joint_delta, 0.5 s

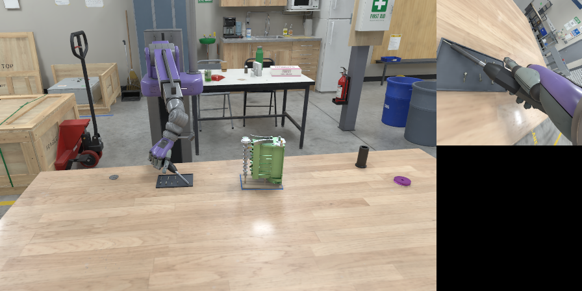R joints -10 70 100 -40 -55 62, 669 18 24, -9 -13 -99, 80 -59 0, 0, tips 65 96 79, 21 44 89, 5 35 83, -11 31 77, -27 39 73. Torso joints 679. Base. Camera 1829 171 659, -91 7 -42, 8 100 -1

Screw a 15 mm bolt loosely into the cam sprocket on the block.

R480443477225616669500t499499501i500498495m500499495r500500496l500500498 B500500500
